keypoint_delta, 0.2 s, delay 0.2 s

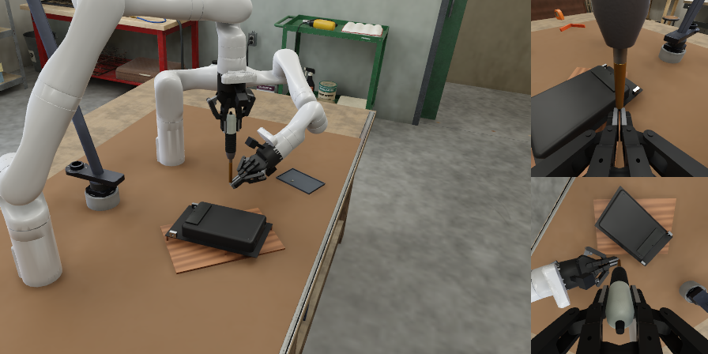R -66 517 1153, 0 100 0, -93 0 -37, 30. L -43 712 1166, -73 52 -44, -51 0 86, 2. Camera 829, 3 51 86, 100 -6 0

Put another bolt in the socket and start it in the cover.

R501499501492500484505500515 L500500500503500496498500504
